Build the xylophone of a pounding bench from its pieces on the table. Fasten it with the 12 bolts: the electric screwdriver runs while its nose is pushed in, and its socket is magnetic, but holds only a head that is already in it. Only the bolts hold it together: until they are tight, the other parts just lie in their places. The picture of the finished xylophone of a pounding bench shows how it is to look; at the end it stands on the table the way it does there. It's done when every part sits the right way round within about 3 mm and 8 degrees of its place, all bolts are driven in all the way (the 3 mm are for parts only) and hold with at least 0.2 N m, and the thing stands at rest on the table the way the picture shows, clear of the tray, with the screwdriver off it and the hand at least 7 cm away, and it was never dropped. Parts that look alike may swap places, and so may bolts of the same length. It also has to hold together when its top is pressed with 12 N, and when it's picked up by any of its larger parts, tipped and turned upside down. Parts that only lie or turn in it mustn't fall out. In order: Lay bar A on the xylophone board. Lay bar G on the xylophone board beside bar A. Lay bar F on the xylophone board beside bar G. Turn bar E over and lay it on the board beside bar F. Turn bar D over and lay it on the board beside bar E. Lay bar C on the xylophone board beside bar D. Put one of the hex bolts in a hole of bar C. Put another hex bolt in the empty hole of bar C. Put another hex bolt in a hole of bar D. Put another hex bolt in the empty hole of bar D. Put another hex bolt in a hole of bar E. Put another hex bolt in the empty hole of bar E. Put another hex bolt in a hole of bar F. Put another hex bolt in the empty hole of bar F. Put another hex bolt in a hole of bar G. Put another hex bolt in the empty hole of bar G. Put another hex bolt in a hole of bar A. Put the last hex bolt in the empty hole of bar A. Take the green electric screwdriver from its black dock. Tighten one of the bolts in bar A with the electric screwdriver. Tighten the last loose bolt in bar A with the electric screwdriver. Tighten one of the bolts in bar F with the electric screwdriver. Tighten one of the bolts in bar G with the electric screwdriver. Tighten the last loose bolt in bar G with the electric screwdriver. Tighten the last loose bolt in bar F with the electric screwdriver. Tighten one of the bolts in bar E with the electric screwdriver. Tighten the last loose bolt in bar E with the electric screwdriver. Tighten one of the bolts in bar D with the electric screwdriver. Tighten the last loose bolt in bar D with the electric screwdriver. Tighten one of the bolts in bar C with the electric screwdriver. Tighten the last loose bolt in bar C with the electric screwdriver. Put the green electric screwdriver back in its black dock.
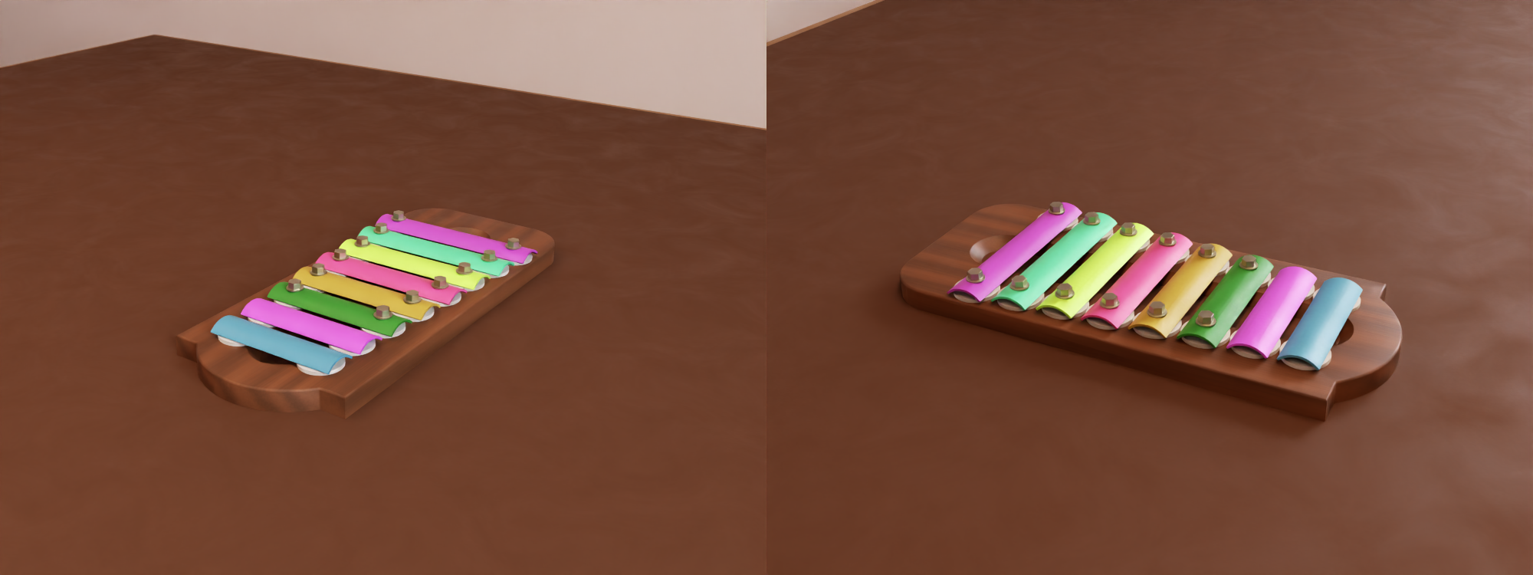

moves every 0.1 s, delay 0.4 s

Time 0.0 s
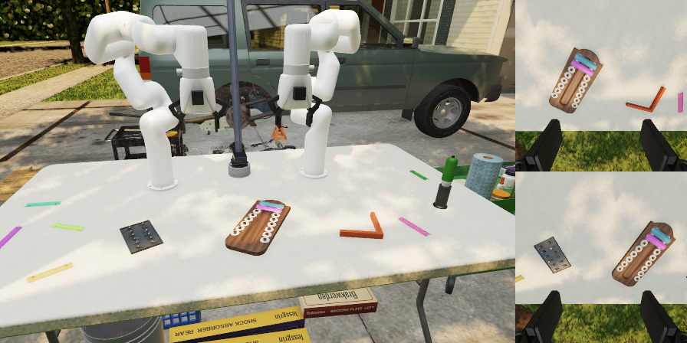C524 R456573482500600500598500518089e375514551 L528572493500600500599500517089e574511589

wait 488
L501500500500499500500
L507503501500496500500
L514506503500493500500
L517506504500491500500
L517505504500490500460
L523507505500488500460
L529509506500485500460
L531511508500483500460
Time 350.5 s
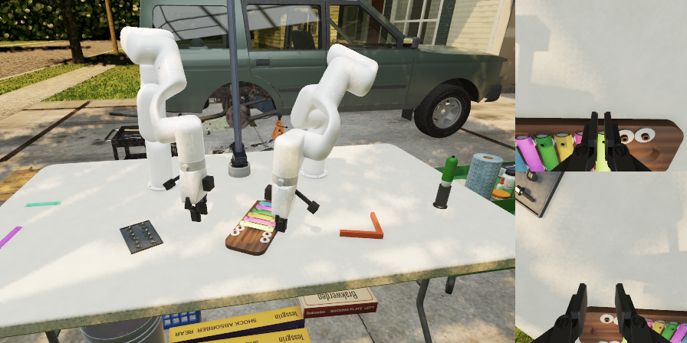C524 R451634461504600499529500596034e413511538 L518643458496600502464500407008e573527530

R451498490500496500500
R452498493500497501500e477501503
R452497495500497501500
R449497497500496501500
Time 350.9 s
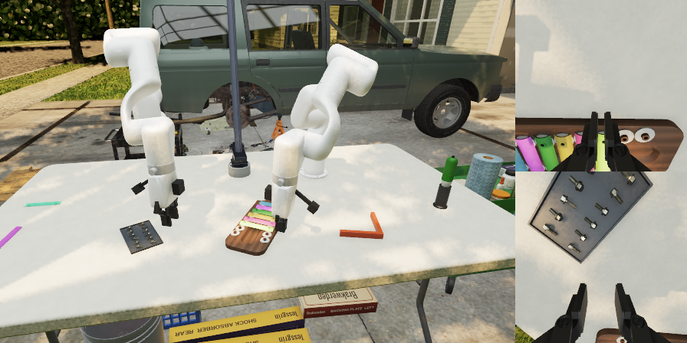C524 R429633455503600499524500597034e401511535 L518643458496600502464500407008e573527530

R449498500500496501500
R450499502500496501500
R451500504500496500500
R452502507500496500500
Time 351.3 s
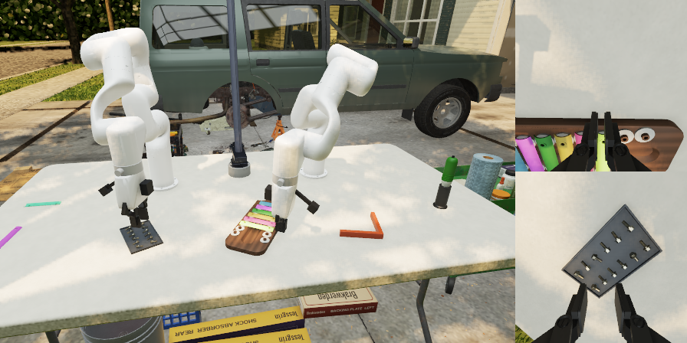C524 R407632452503600499518500598034e388511536 L518643458496600502464500407008e573527530

R450502511500497501500
R453500514500496501500
R450499516500496501500
R453500515501496501500
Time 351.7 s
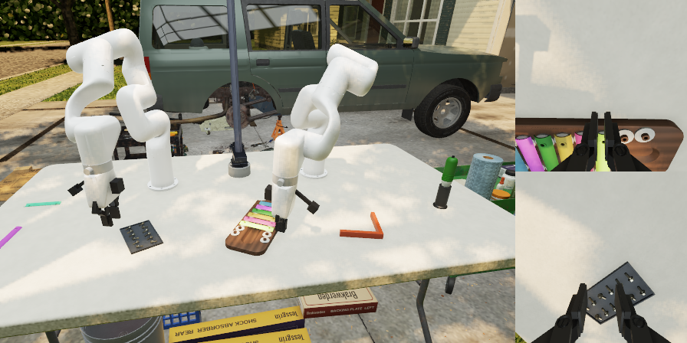C524 R385632454503600499512500599034e378513541 L518643458496600502464500407008e573527530

R452501517501496501500
R455501519500496500500
R455502524500497500500
R456501526500496501500
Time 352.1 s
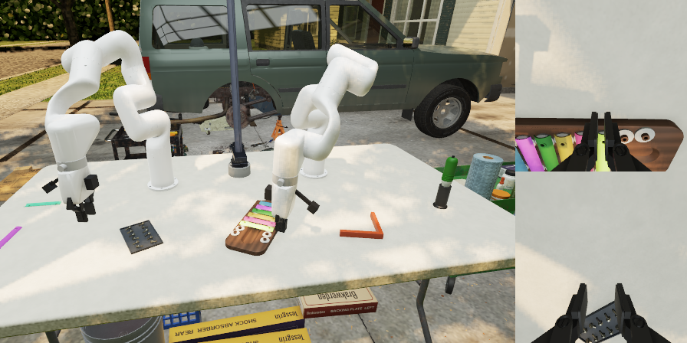C524 R364632460502600499505501600034e371515549 L518643458496600502464500407008e573527530

R457501529500496501500
R459501529500497500500
R459501530501497500500
R459499530501496501500
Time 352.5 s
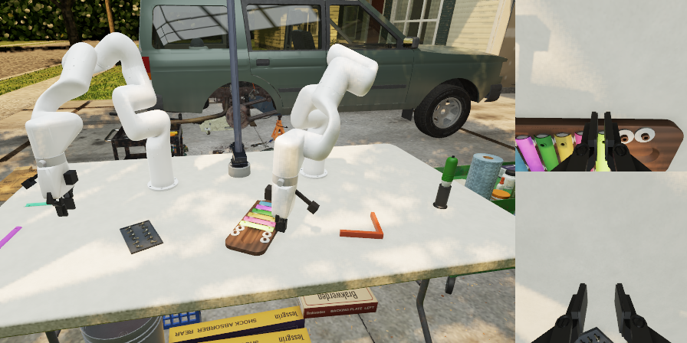C524 R343633470502600500500500600034e367518557 L518643458496600502464500407008e573527530

R460501533500496501500
R463504534500497500500e496509519
R465506534500497500500
R465505533500497501500
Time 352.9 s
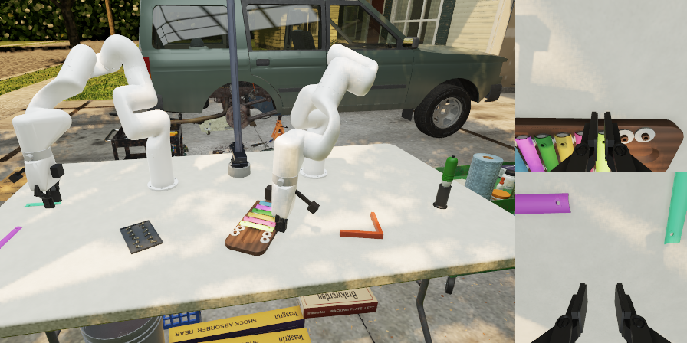C524 R325633483501600500494500600034e366520565 L518643458496600502464500407008e573527530

R469509531501498501500
R473515527501498501500e489511510
R482519519500498500500
R492515508
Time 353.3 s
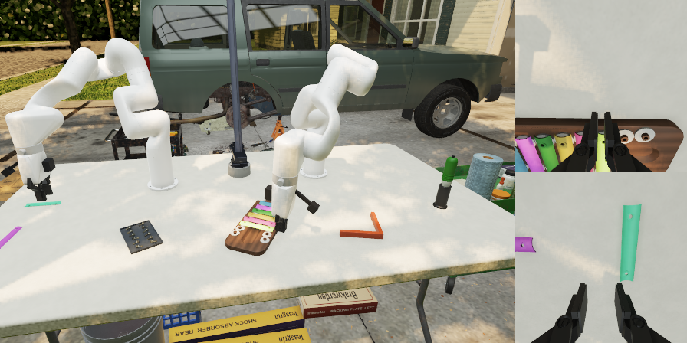C524 R309635499501600500489500599034e364523573 L518643458496600502464500407008e573527530

R498509500
R500504499
hold
R501500500
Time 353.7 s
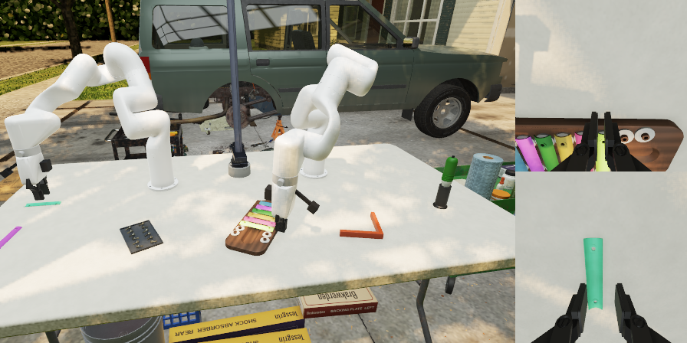C524 R299642509501600500485500599034e360528577 L518643458496600502464500407008e573527530

hold
hold
hold
hold
